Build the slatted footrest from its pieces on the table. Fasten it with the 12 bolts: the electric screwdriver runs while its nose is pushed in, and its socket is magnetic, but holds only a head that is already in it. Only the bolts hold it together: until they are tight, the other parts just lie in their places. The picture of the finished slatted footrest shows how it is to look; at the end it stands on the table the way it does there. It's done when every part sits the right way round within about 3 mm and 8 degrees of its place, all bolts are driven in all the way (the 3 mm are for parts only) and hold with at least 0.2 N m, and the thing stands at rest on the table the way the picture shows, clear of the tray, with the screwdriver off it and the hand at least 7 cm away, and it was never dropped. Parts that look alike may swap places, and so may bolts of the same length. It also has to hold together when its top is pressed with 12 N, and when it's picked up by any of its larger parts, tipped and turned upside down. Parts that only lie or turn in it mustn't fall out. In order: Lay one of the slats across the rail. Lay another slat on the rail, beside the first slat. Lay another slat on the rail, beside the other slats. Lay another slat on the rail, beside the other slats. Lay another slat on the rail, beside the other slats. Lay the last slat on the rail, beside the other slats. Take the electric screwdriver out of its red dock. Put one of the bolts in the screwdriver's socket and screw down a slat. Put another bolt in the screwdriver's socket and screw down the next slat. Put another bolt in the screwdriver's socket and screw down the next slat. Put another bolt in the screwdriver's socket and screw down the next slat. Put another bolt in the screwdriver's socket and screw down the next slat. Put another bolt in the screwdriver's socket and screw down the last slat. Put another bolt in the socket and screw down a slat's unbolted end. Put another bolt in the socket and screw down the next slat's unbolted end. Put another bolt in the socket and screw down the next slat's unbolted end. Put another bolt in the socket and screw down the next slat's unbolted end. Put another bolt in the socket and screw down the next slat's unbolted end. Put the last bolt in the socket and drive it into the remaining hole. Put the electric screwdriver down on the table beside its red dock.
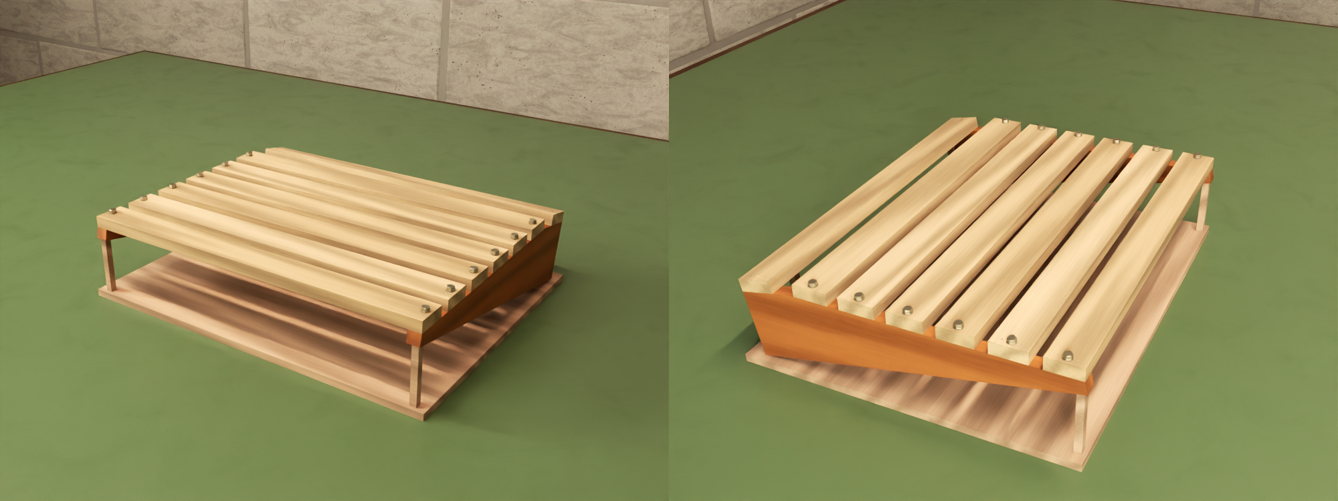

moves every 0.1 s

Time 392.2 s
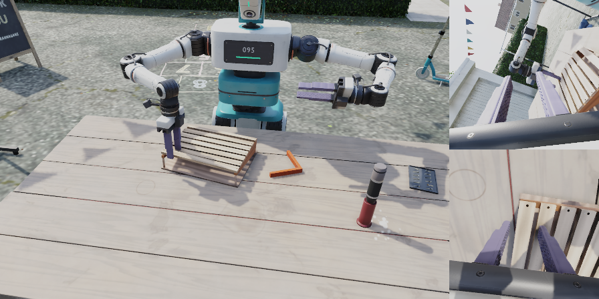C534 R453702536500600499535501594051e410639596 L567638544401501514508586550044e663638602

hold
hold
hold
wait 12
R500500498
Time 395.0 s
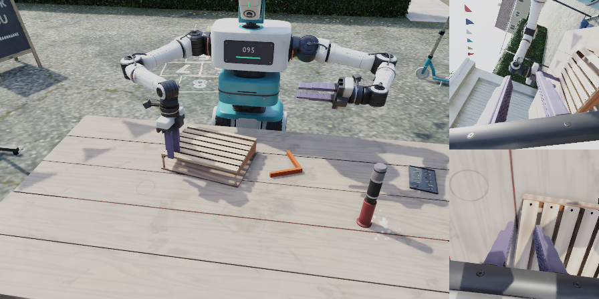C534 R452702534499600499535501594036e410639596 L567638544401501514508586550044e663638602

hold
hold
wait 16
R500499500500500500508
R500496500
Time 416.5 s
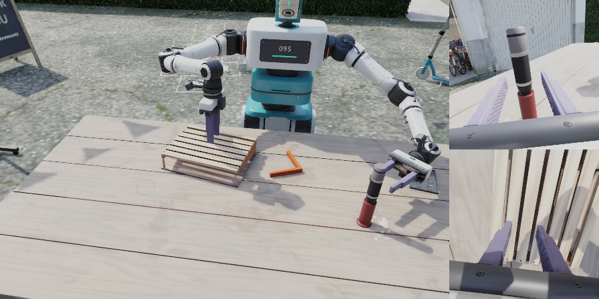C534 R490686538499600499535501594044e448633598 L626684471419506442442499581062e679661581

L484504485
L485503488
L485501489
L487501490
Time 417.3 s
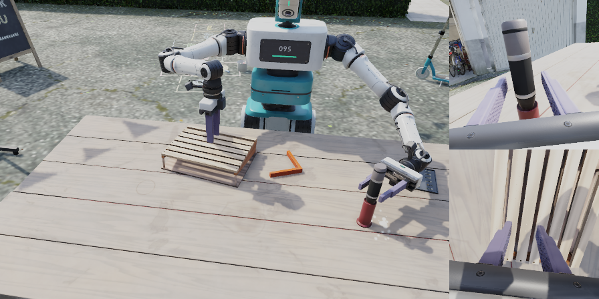C534 R490686538499600499535501594044e448633598 L615686462419506442442499581062e669662573

hold
L500500500500499500460
L501500500500499500460
L500500500500500500460
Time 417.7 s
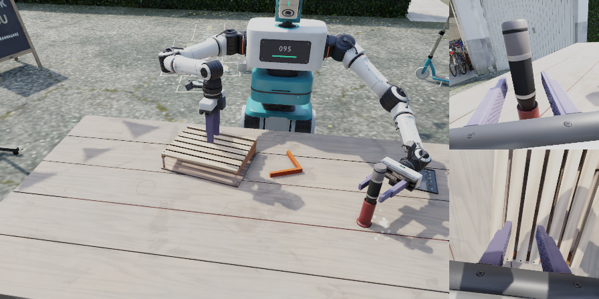C534 R490686538499600499535501594044e448633598 L615686461419506441441499581062e669663574

hold
L499500500500500500464
L500500501
hold
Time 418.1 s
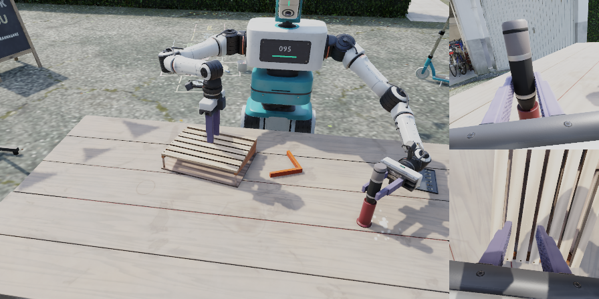C534 R490686538499600499535501594044e448633598 L615686461419506441441499581036e669663573

hold
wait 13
R501499500500499500528 L500499500
R505497499499497500500 L500494500
R512494498499493500500 L500487500
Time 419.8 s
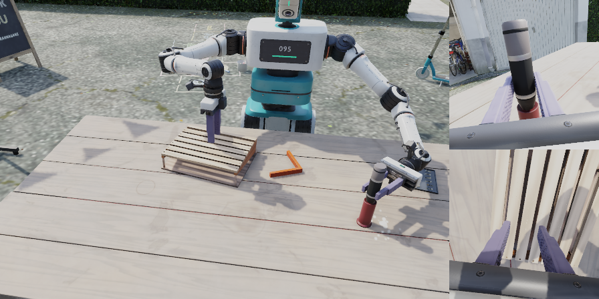C534 R492685538499600498532502595061e449633598 L615685461419506441441499581036e670662574

R522489496498487501500 L501477500
R531484494496482502500 L501471500e512485501
R539480493495478502500 L500469500
R543478494495475502500 L500467500
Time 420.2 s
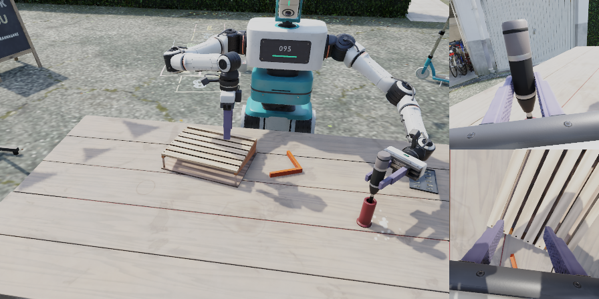C534 R506678535498600492503508600072e455630591 L615674461419507441441499581036e675657575

R544477495495473503500e522478482 L500461500
R544477497495473503500 L498455502499501501500
R544477499496473504500 L492456508499504500500
R544479501496472505500e527475485 L484465516500508500500
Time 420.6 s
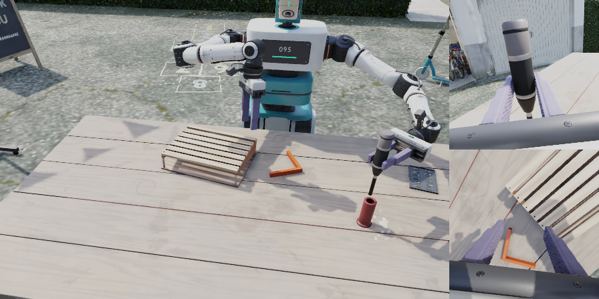C534 R523669533497599485467513594072e466621583 L613658463418506443443499582036e679649575

R542481504495471507500 L473484527500512501500
R540482508495471509500e530477489 L464500536499515501500
R538485509496472510500e532473493 L461507538499516500500
R536485510497473511500e532471495 L462505538500517500500e497501497
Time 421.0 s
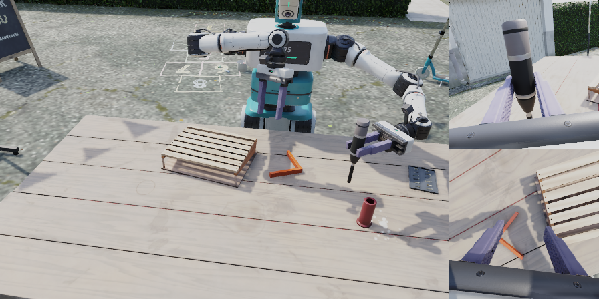C534 R544660536492597475425511566072e479610579 L598656478407506464464499593036e680649576

R534486511497474511500 L463504539500517500500
R529489510497477510500 L463505539500517500500
R520493507498484507500 L463508539500516500500
R512496504499490504500e511489501 L462507540500516501500
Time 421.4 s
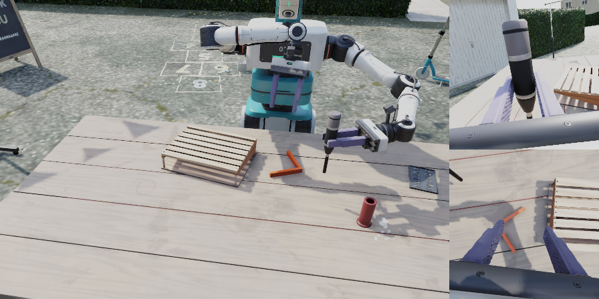C534 R555656539487594469409502542072e491602577 L583658493401506485485499599036e677650573

R505499502 L463507540500516500500
L464506540500517500500
L464505539500517500500
L464505539500516500500
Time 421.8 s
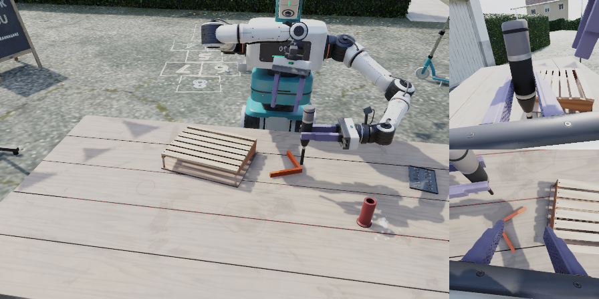C534 R556656540487594468408501539072e492600577 L567661510401506510510499599036e670652569

L464506539500516500500e480503488
L466506538500516500500
L470505533500514501500
L475504527500512501500
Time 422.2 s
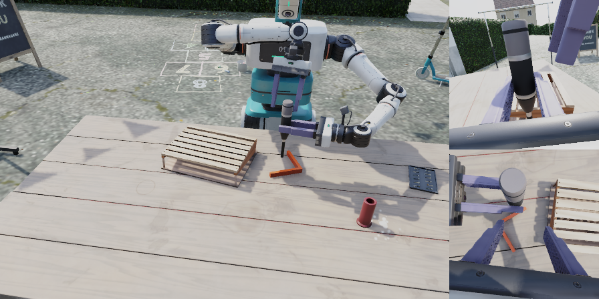C534 R556656540488594468408501539072e492601577 L551664527407506535535499594036e661654564

L483503519500508500500
L490501511500504500500
L496499505500502500500
hold
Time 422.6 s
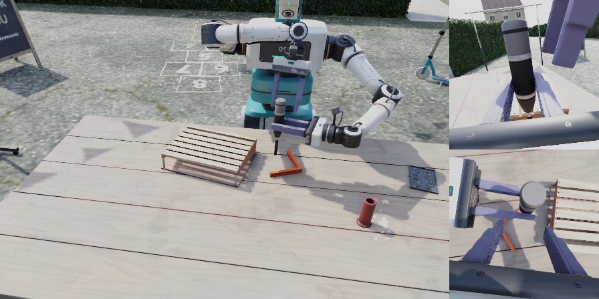C534 R556656540488594468408501539072e492601577 L547665531409506541541499591036e656655562

hold
hold
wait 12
R499501498499500500484
R497503493
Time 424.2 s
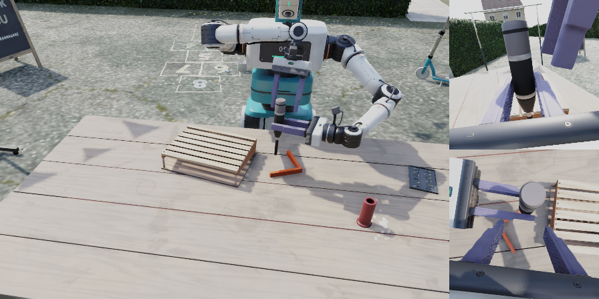C534 R556656539488594468408501539072e492601577 L547665531409506541541499591036e656655562

R493506488
R490507482
R489506480
R491504481
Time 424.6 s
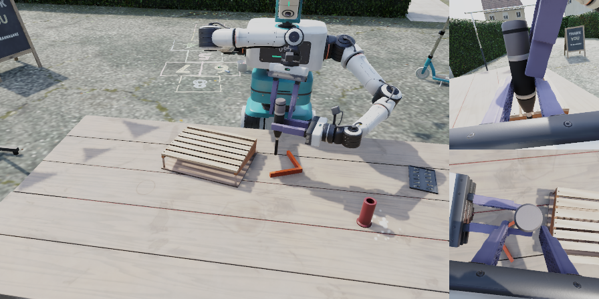C534 R552659532488594468408501539056e490603577 L547665531409506541541499591036e656655562

R494503485
R495502487
R496501491
hold
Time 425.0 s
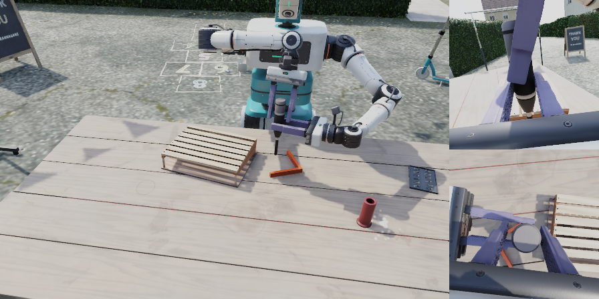C534 R550660526488594468408501539056e489605577 L547665531409506541541499591036e656655562

hold
R500499500500500500464
hold
hold
hold
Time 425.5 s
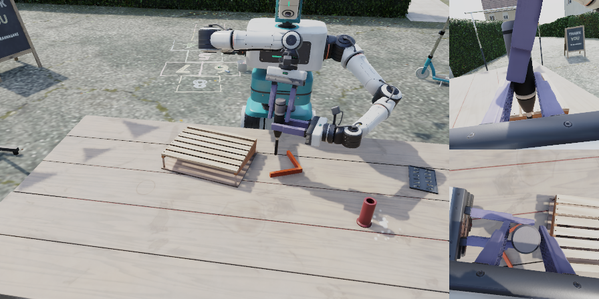C534 R550659526488594468408501539040e489605577 L547665531409506541541499591036e656655562

hold
L500500500
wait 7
L500499500500500500524
hold
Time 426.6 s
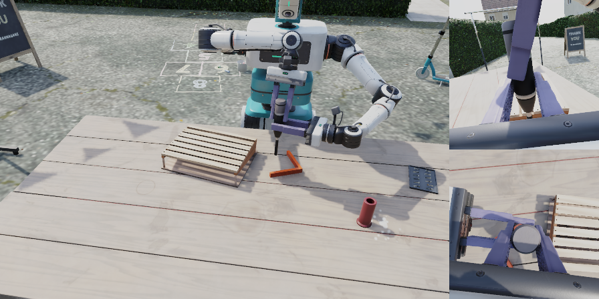C534 R550660526488594468408501539036e489605577 L547665531409506541541499591036e656655562

hold
hold
hold
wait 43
L501500500
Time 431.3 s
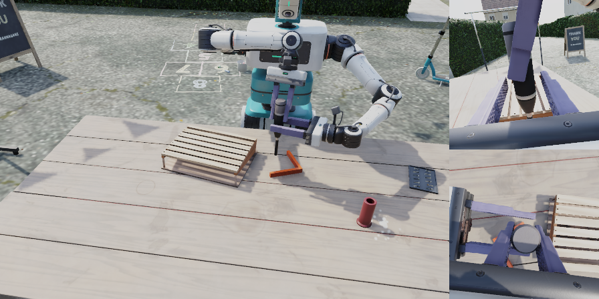C534 R550660526488594468408501539036e489605577 L547665531409506541541499591060e656655562

L505500498
R500497501 L511500495
R501496501 L521500491
R501495501500499500500 L529500487500500500460
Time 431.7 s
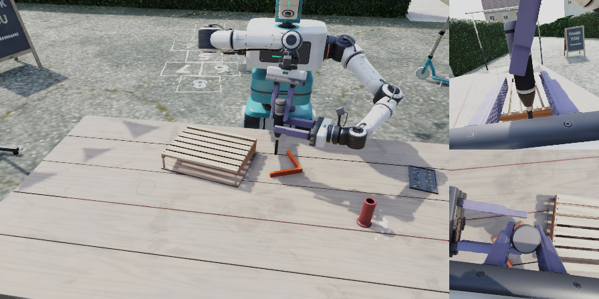C534 R550659527488594468408501539036e489604577 L552665529409506541541499591060e658655563

R501494504500496500500 L536501485500500498460
R502491508500492500500 L540504487498500496460e513489503
R504486514500484500500 L544510492496500492500
R506482520500478500500 L547515496495500488500
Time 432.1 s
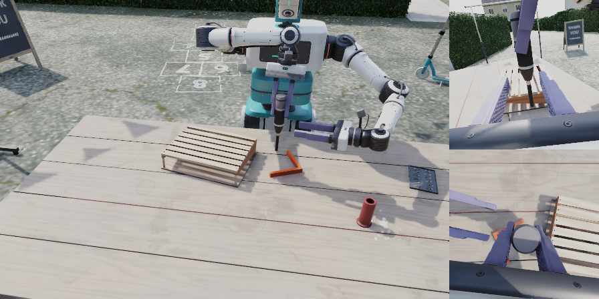C534 R551657529491594467405501530036e486603578 L567666524409511540541499591055e664651564

R507481523500475500500 L548518497494500485467
R506482522500476500500 L548519498494500485500
R504486516500482500500 L549519498494500485500
R503491510500488500500 L549518499493500484500e520482510
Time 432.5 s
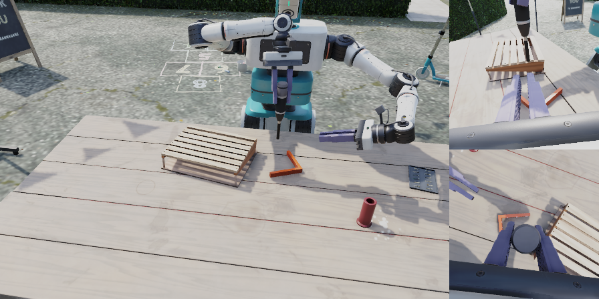C534 R554649539504594465400502492036e480602581 L590675523414536537539498592011e673645569

R502495505 L549517499493500484500
R500498502 L550517498494500484500
R500499500500500500500 L551518497494500484500
R500499500 L551518497494500484500
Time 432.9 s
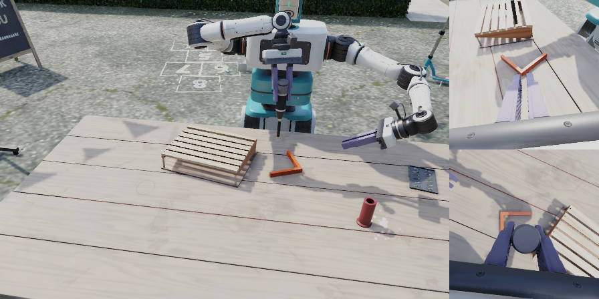C534 R554648540506594466401501487036e479602581 L612683522426559532538498592011e680639574

L551518498494500484500
L551517498493500485500
L551517498493500485500
L551517497494500484500e510490510
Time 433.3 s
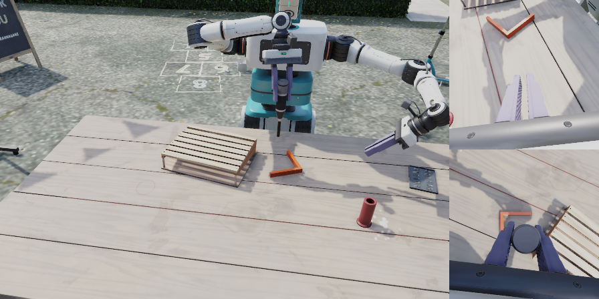C534 R554648540506594466401502487036e479602581 L632689521439575526538498593011e686636579

Re500497501 L551517496494500484500
L552516496493499484500e509494511
L552516497493499484500
L552518498494500484500
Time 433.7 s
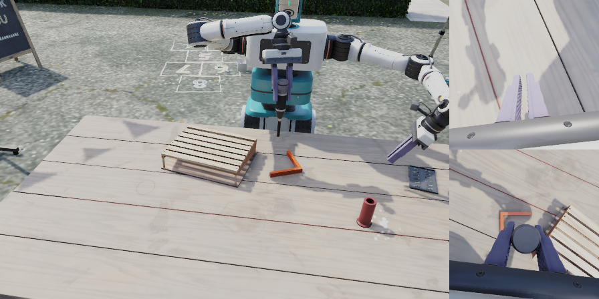C534 R554648540506594466401501487036e479601581 L657697520461590517536498593011e690633584

L551515497494500484500
L552514498493500484500
L553514498493500484500
L551514497494499485500
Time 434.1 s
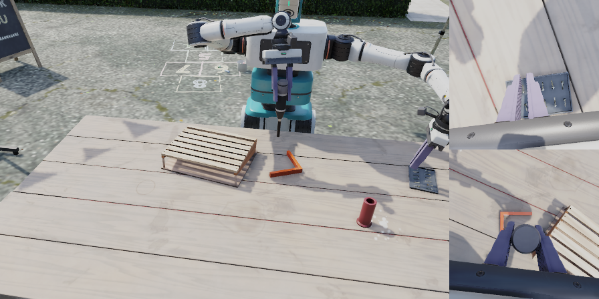C534 R554648540506594466401502487036e479601581 L677703519480598509536499593011e693632589

L546513497494499486500
L540511498495500488500
L528508499496500491500
L518505499498500494500
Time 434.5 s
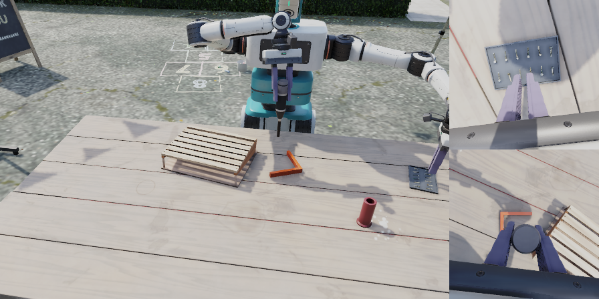C534 R554648540506594466401502487036e479601581 L696709518500600501535499594011e695633592

L508502499499500497500
hold
hold
hold
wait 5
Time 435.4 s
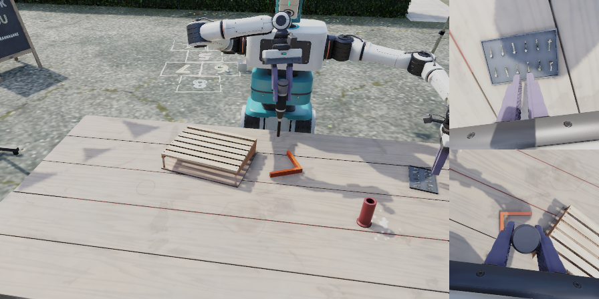C534 R554648540506594466401501487036e479601581 L698709518503600500535499594011e695633593

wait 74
L500500500500500500504
L498502499500499500500
L495505496500498500500
L490508492500496500500
L486511488500494500500
